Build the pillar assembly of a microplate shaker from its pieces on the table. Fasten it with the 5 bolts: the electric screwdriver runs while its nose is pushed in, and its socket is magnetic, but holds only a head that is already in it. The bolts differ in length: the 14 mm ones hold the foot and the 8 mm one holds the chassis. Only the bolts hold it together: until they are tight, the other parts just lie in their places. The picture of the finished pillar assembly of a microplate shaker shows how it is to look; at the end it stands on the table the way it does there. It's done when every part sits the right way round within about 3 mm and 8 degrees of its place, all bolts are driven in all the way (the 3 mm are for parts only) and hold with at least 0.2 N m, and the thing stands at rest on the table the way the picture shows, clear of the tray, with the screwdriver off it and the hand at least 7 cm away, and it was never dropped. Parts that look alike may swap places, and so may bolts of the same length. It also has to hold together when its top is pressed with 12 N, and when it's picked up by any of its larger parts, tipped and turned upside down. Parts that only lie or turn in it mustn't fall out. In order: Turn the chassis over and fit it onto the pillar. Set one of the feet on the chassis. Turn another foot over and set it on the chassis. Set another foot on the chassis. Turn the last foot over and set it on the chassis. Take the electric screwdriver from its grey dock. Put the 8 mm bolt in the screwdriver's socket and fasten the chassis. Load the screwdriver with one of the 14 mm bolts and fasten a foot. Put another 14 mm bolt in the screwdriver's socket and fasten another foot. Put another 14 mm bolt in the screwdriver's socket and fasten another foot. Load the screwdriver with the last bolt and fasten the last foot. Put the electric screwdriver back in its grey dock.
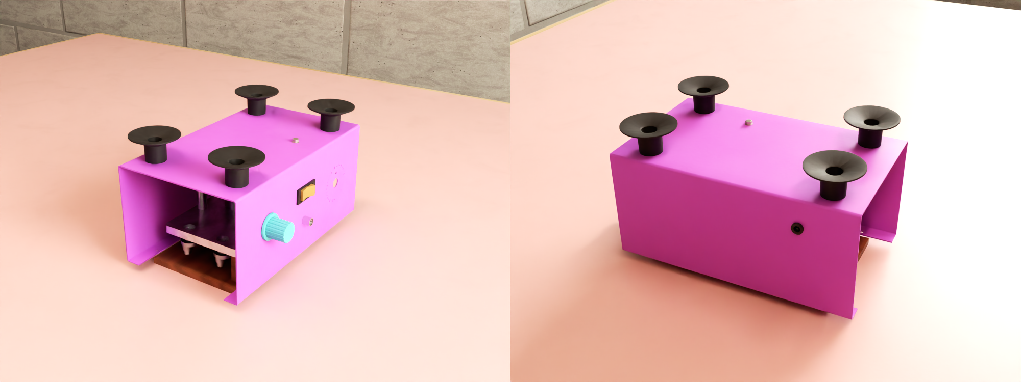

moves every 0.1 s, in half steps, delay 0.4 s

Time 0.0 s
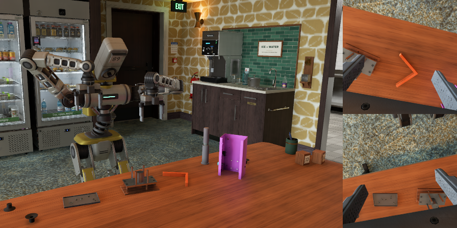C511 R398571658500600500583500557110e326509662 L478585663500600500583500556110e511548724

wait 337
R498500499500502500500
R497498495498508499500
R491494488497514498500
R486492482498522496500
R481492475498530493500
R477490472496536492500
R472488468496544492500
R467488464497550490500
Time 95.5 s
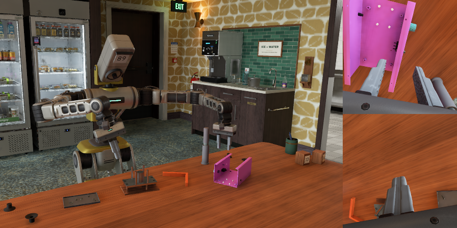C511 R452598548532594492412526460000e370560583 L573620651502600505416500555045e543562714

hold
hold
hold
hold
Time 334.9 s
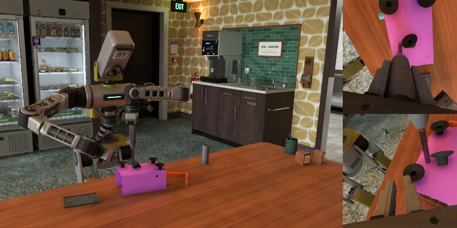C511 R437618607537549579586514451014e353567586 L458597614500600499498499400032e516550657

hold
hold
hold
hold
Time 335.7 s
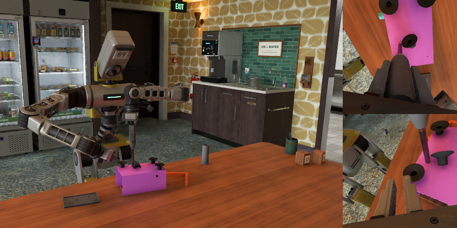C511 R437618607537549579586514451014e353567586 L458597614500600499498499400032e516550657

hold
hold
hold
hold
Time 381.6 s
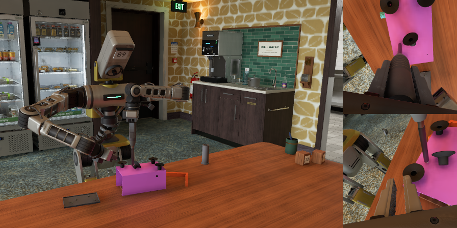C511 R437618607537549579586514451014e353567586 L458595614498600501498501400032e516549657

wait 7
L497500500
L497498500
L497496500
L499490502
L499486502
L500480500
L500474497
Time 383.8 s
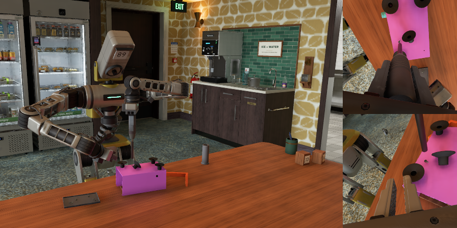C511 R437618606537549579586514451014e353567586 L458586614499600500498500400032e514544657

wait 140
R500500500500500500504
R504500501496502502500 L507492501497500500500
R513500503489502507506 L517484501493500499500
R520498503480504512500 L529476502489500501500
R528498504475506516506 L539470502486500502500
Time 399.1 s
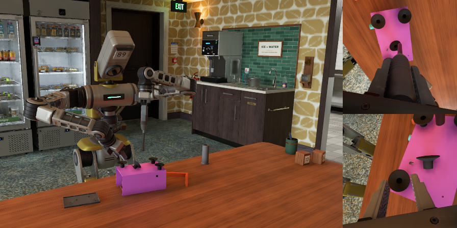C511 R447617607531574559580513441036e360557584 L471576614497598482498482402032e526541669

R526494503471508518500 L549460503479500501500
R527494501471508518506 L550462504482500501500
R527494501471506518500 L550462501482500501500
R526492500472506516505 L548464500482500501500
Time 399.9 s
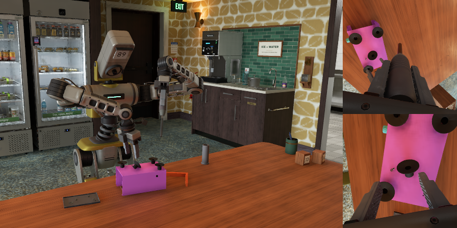C511 R459615608512597520570506429060e385537586 L493559614495589455499455411032e537542689

R506498499493502505500 L509490502494500501500
R503498500497500500504
R502500501500500500500 L500498500
hold
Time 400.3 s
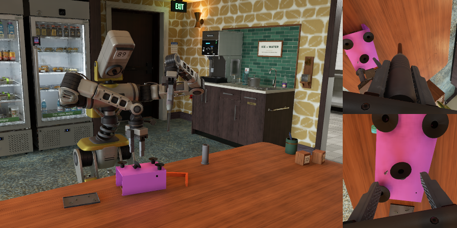C511 R464614608501600502567500426065e398531592 L502553615494584445499445416032e539543696

R500500500500500500497
R500500500
hold
hold
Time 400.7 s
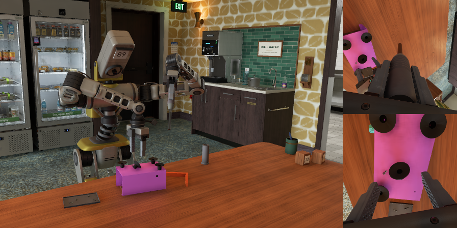C511 R465614608500600500566500425069e400530593 L502552615494583444499444417032e539543697

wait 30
R500500500500500500497
R499514502
R499534502500502500497
R499550502
R499554502
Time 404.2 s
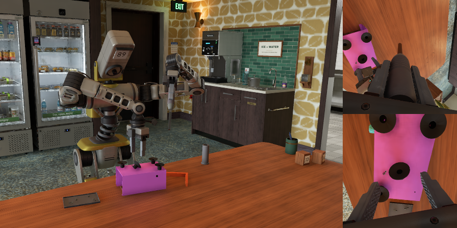C511 R465614608500600500567500425066e400530593 L502552615494583444499444417032e539543697

R500546500
R500532500
R500518500
R500506500
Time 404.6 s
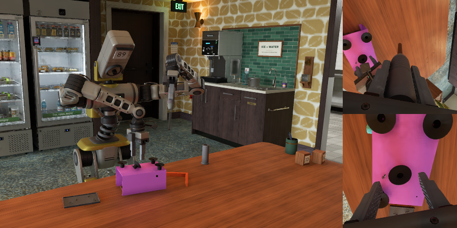C511 R465620608500600500566500425060e402533593 L502552615494583444499444417032e539543697

hold
R500500500
hold
hold
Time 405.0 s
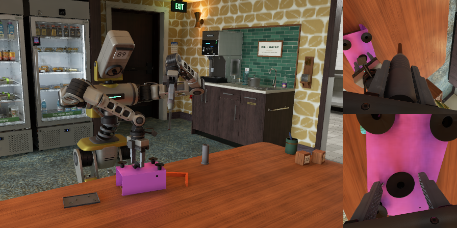C511 R465627608500600500566500425060e404538592 L502552615494583444499444417032e539543697

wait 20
R500500500500500500479
hold
hold
hold
hold
hold
hold
R500500500500500500492
hold
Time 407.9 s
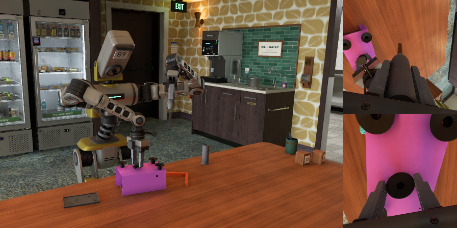C511 R465628608500600500566500425044e404538592 L502552615494583444499444417032e539543697

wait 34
R499484502e495484503
R497458500
R497446495506502492500
R496454489514502483500
R491474485520502478500
R491490483523502474500
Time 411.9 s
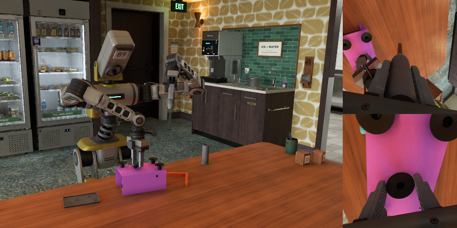C511 R465627608500600500566500425044e403537592 L502552615494583444499444417032e539544697

R491500483524502473500
R491504483524500473500
R491504483523500474500
R492502481521502473500
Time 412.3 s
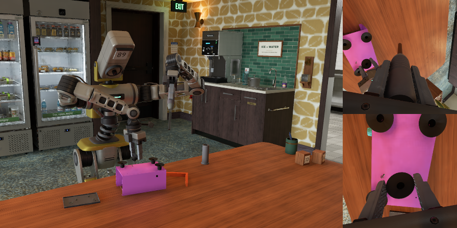C511 R464617606511599508565499424044e393534589 L502552615494583444499444417032e539544697

R490500480521502473500
R489500481524502473500
R489500481524502473500
R489500481521502473500
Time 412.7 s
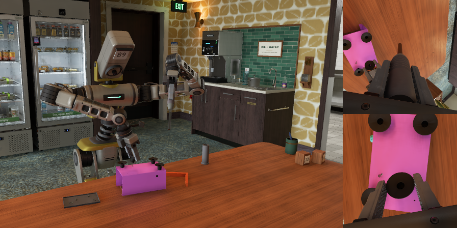C511 R462618603530592525564500424044e377543584 L502552615494583444499444417032e539544697

R489498481521502473500
R489498481524502473500
R489498481523502474500
R489498481518502476500
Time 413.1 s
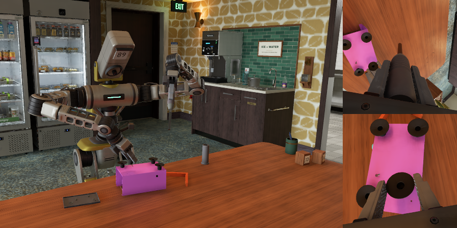C511 R459618599548579538563499423044e364555583 L502552615494583444499444417032e539544697

R491498485514502483500e484524508
R493500492510500487500
R497500498506500492500
hold
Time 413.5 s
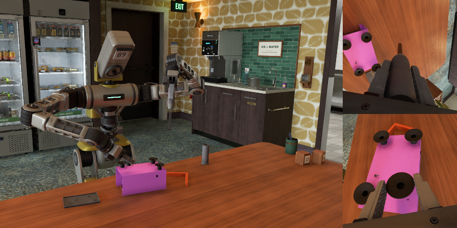C511 R457617594562561549562500421044e355565585 L502552615494583444499444417032e539544697

hold
R500500500
hold
hold
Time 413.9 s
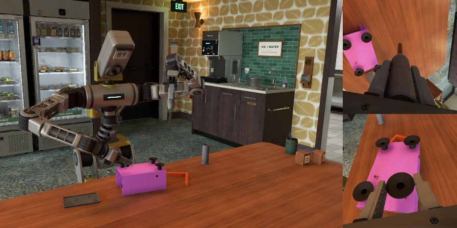C511 R456617592568550553561500421044e352570587 L502552615494583444499444417032e539544697

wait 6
R500508500
R498524499
R498534499
R500532500
R500526500
R500520500
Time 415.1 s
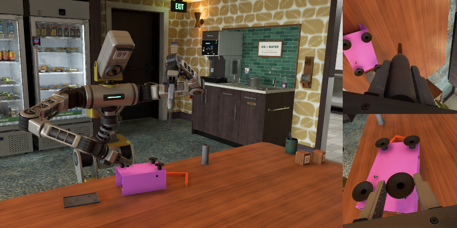C511 R456618592569550553561500421044e352570587 L502552615494583444499444417032e539544697

R500512500
R500504500
R498502499500500500514
R499500502500500500512
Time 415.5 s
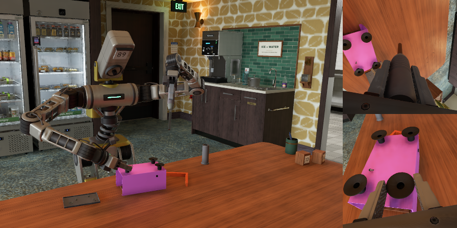C511 R455625592569550553561500421044e353574587 L502552615494583444499444417032e539544697

hold
R500500500
hold
hold
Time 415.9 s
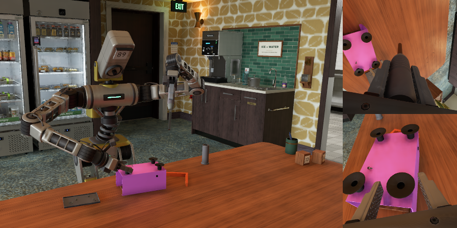C511 R455626592569550553561500421058e354575587 L502552615494583444499444417032e539544697

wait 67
R500484500
R500460500499498502500
R501448506493492499503
R501458511487480497500
R499474514482472496496
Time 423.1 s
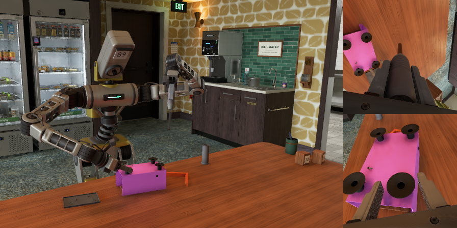C511 R455626592569550553561500421056e354575587 L502552615494583444499444417032e539544697

R502490514480470497500e527482491
R502500517480468497492
R499502517480468497500
R498502516481470498500
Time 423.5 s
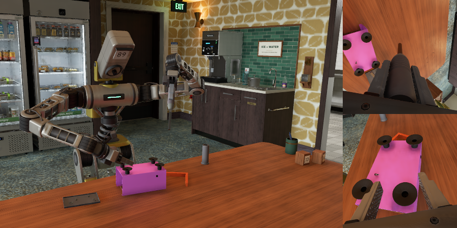C511 R456618593566552554565497424059e354570586 L502552615494583444499444417032e539544697

R500502516480470497500
R502502514478468498496
R502502514478468498500
R500502513480470497500
